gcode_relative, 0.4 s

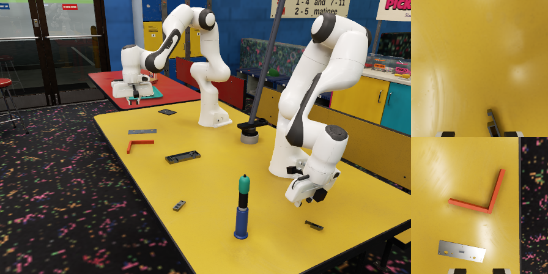R 580 -239 240, 0 1 -100, 99 -12 0, 24. L 269 683 90, 9 -21 -97, -99 -8 -7, 44. Camera 1016 1326 711, -45 -81 -39, -88 48 1

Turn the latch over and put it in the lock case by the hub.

T1 G91 G1 X0.0 Y-0.4 Z0.0
T2 G91 G1 X-26.8 Y54.7 Z-21.7 A-1.9 B2.9 C16.1 S44.1
